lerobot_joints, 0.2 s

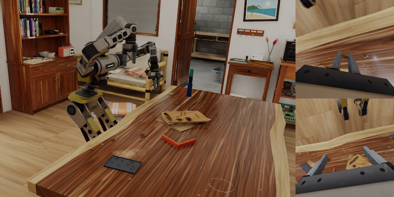R joints 131 41 -87 95 -54 115 -117, 361 -180 344, 1 -1 -100, 0 100 -1, 110. L joints 121 47 -117 119 -83 64 -143, 429 151 112, 25 -15 -96, 52 85 0, 20. Torso joints 270. Base. Camera 1130 -1667 669, -37 87 -31, 91 41 6
{"right_j1.pos": 130.6, "right_j2.pos": 40.6, "right_j3.pos": -86.9, "right_j4.pos": 94.6, "right_j5.pos": -54.2, "right_j6.pos": 115.1, "right_j7.pos": -116.9, "right_grip.pos": 100, "left_j1.pos": 121.3, "left_j2.pos": 47.4, "left_j3.pos": -117.3, "left_j4.pos": 118.8, "left_j5.pos": -83.4, "left_j6.pos": 63.7, "left_j7.pos": -143.3, "left_grip.pos": 18, "t1.pos": 270.0, "forward.pos": 0.0, "left.pos": 0.0, "turn_left.pos": 0.0}

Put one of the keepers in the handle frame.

{"right_j1.pos": 130.7, "right_j2.pos": 41.5, "right_j3.pos": -86.8, "right_j4.pos": 95.1, "right_j5.pos": -54.1, "right_j6.pos": 115.3, "right_j7.pos": -116.6, "right_grip.pos": 100, "left_j1.pos": 121.0, "left_j2.pos": 46.4, "left_j3.pos": -116.9, "left_j4.pos": 118.3, "left_j5.pos": -83.3, "left_j6.pos": 63.6, "left_j7.pos": -143.2, "left_grip.pos": 0, "t1.pos": 270.0, "forward.pos": 0.0, "left.pos": 0.0, "turn_left.pos": -0.9}
